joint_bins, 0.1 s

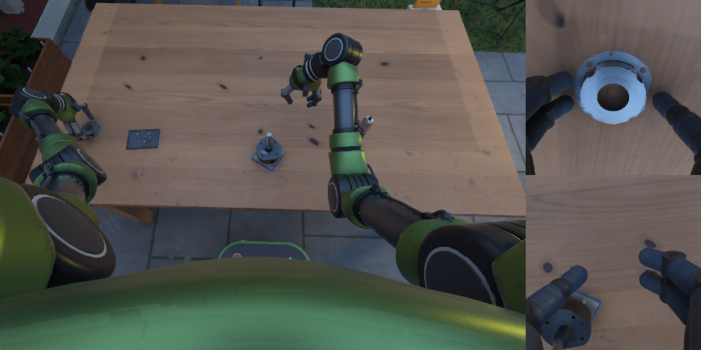R joints -5 23 91 40 -100 105, 619 -102 142, 13 0 -99, 0 -100 0, 45, tips 0 -32 145, 12 30 147, -12 31 147. L joints 46 40 43 31 -56 126, 570 666 20, -1 0 -100, 100 7 -1, 70, tips 0 44 145, 12 -43 147, -12 -43 147. Torso joints 606. Base. Camera 91 4 825, 36 1 -93, 3 -100 0

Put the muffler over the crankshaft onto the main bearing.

128 128 128 128 128 128 92 128 128 128 128 128 128 128 128 128 128 128 128 128 128 128 142 128 128 128 128 128 128 128 128 128 128 128 128 128
